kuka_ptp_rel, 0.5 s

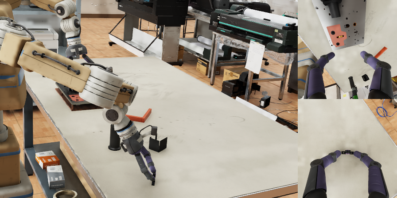R joints 73 51 -97 105 -67 -49 -99, 443 -398 793, 46 -29 -84, -52 -85 1, 33, tips 0 -25 146, 0 24 147. L joints 111 52 -120 102 -56 10 -47, 437 310 902, 17 -24 -96, 97 -13 20, 68, tips 0 43 146, 0 -42 147. Torso joints 479. Base. Camera -147 -1447 1457, 44 83 -33, 89 -44 8

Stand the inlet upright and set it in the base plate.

R: PTP_REL {A1 -0.71, A2 0.04, A3 0.72, A4 -0.97, A5 1.04, A6 -0.01, A7 -1.65}
R: GRIP(32.5)
L: PTP_REL {A1 0.90, A2 0.11, A3 0.24, A4 0.27, A5 -0.73, A6 0.51, A7 0.25}
L: GRIP(68.0)
SET_torso({t1 -5.7})
